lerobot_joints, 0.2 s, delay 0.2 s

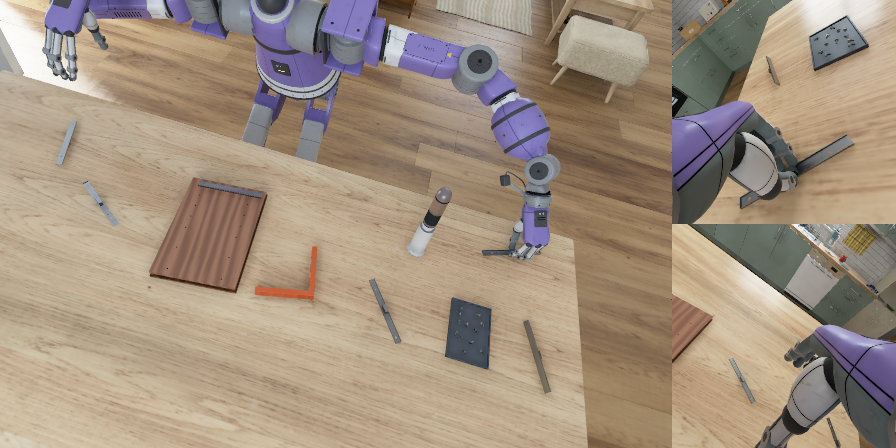R joints 102 67 -18 127 -97 113 -135, 421 -293 303, 0 0 -100, 100 0 0, 96, tips 15 -12 123, 21 106 124, 4 106 125, -13 107 122. L joints 97 97 -94 53 139 -36 -42, 338 753 16, 0 0 -100, -92 -39 0, 5, tips 15 -35 124, 24 -55 126, 6 -55 125, -10 -41 61. Torso joints 302. Base. Camera 1074 359 902, -59 -6 -81, -27 95 13
{"right_j1.pos": 102.1, "right_j2.pos": 67.2, "right_j3.pos": -17.8, "right_j4.pos": 127.3, "right_j5.pos": -97.4, "right_j6.pos": 113.3, "right_j7.pos": -134.7, "right_grip.pos": 100, "right_thumb_x.pos": 14.9, "right_thumb_y.pos": -11.9, "right_thumb_z.pos": 123.1, "right_index_x.pos": 21.1, "right_index_y.pos": 105.6, "right_index_z.pos": 124.2, "right_middle_x.pos": 3.9, "right_middle_y.pos": 106.2, "right_middle_z.pos": 125.3, "right_ring_x.pos": -12.6, "right_ring_y.pos": 106.7, "right_ring_z.pos": 121.6, "left_j1.pos": 97.2, "left_j2.pos": 97.1, "left_j3.pos": -94.4, "left_j4.pos": 53.3, "left_j5.pos": 138.6, "left_j6.pos": -36.0, "left_j7.pos": -42.4, "left_grip.pos": 6, "left_thumb_x.pos": 15.4, "left_thumb_y.pos": -34.6, "left_thumb_z.pos": 123.7, "left_index_x.pos": 24.2, "left_index_y.pos": -54.5, "left_index_z.pos": 125.5, "left_middle_x.pos": 6.2, "left_middle_y.pos": -55.3, "left_middle_z.pos": 125.5, "left_ring_x.pos": -9.8, "left_ring_y.pos": -41.3, "left_ring_z.pos": 61.5, "t1.pos": 301.7, "forward.pos": 0.0, "left.pos": 0.0, "turn_left.pos": 0.0}

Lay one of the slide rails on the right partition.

{"right_j1.pos": 102.1, "right_j2.pos": 67.2, "right_j3.pos": -17.8, "right_j4.pos": 127.3, "right_j5.pos": -97.4, "right_j6.pos": 113.3, "right_j7.pos": -134.7, "right_grip.pos": 100, "right_thumb_x.pos": 14.9, "right_thumb_y.pos": -11.9, "right_thumb_z.pos": 123.1, "right_index_x.pos": 21.1, "right_index_y.pos": 105.6, "right_index_z.pos": 124.3, "right_middle_x.pos": 3.9, "right_middle_y.pos": 106.2, "right_middle_z.pos": 125.3, "right_ring_x.pos": -12.6, "right_ring_y.pos": 106.7, "right_ring_z.pos": 121.6, "left_j1.pos": 97.1, "left_j2.pos": 97.5, "left_j3.pos": -93.4, "left_j4.pos": 53.9, "left_j5.pos": 137.3, "left_j6.pos": -36.4, "left_j7.pos": -41.4, "left_grip.pos": 0, "left_thumb_x.pos": 16.1, "left_thumb_y.pos": -37.6, "left_thumb_z.pos": 122.8, "left_index_x.pos": 23.8, "left_index_y.pos": -52.9, "left_index_z.pos": 125.0, "left_middle_x.pos": 6.1, "left_middle_y.pos": -53.4, "left_middle_z.pos": 124.8, "left_ring_x.pos": -9.8, "left_ring_y.pos": -41.3, "left_ring_z.pos": 61.4, "t1.pos": 301.7, "forward.pos": 0.0, "left.pos": 0.0, "turn_left.pos": 0.0}
